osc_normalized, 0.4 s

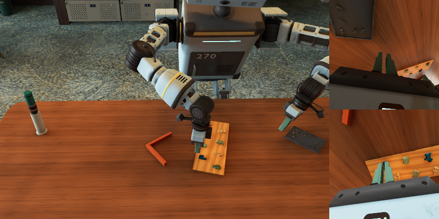R 569 -132 59, 0 0 -100, -97 26 0, 6. L 466 244 72, 3 -31 -95, 69 -68 24, 11. Base. Camera 1353 -278 893, -78 1 -63, 2 100 0

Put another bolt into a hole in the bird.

[0.000, 0.000, 0.000, 0.000, 0.000, 0.000, 1.00, -0.022, 0.218, -0.016, 0.096, 0.173, 0.655, 0.82, 0.000, 0.000, 0.000]
